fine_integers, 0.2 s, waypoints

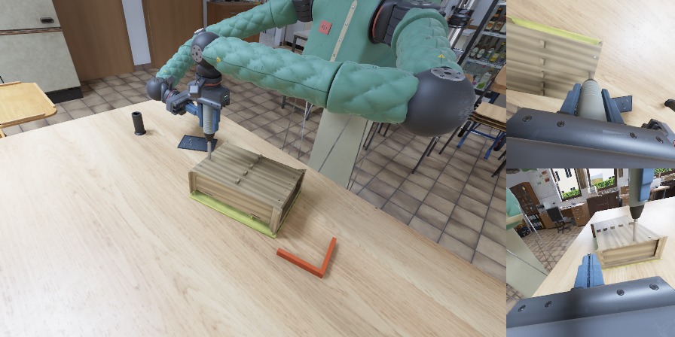R 676 -79 165, -46 86 -19, 88 47 0, 2. L 733 105 229, 2 1 -100, 47 -88 0, 37. Base. Camera 1028 725 621, -48 -61 -63, -83 55 9
67587,-7864,16501,-9386,-15705,-7749,157,73295,10541,22936,-30419,-7683,-283,3686,0,0,0

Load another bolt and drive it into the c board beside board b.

67582,-7848,16501,-9387,-15706,-7748,12,73341,10445,24046,-30457,-7783,-203,2686,2,4,1
